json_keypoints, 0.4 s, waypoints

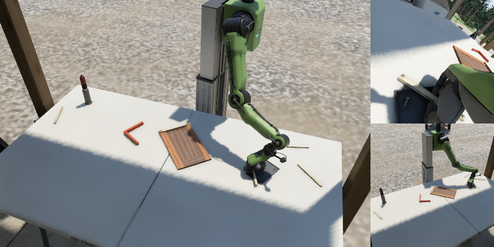R 368 -482 3, 1 0 -100, -85 -53 -1, 7, tips 17 31 106, 18 62 108, 6 43 74, -10 40 66. Base. Camera 620 -1521 1197, -40 65 -65, 85 52 -1
{"arm": {"points": [366.0, -481.7, 123.4, 378.9, -474.4, 3.5, 356.2, -488.8, 3.2], "thumb": [17.2, 31.0, 106.3], "index": [18.0, 62.4, 108.1], "middle": [6.3, 43.5, 73.9], "ring": [-10.2, 40.3, 65.7]}, "base": [0.0, 0.0, 0.000]}

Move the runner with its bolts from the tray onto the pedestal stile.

{"arm": {"points": [366.1, -481.8, 120.1, 379.0, -474.6, 0.2, 356.2, -489.1, -0.1], "thumb": [17.2, 31.4, 106.2], "middle": [6.3, 43.5, 73.5], "ring": [-10.2, 40.3, 65.8]}, "base": [0.1, 0.0, 0.000]}
